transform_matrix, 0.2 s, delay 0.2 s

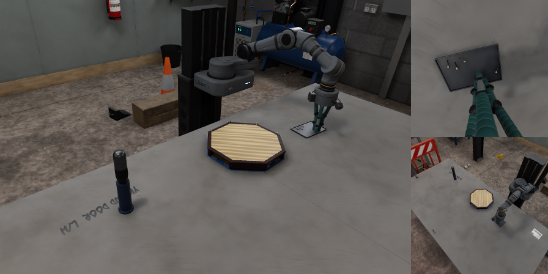R 593 114 15, -1 0 -100, -41 91 0, 8. Base. Camera 1181 -1118 715, -63 58 -52, 66 75 4
matrix: -0.913 -0.407 -0.007 0.593 -0.407 0.913 0.000 0.114 0.007 0.003 -1.000 0.015; gripper: 0.008
base: 0.000 0.000 0.000

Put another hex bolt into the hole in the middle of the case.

matrix: -0.913 -0.407 -0.009 0.596 -0.407 0.913 -0.002 0.113 0.009 0.002 -1.000 0.014; gripper: 0.009
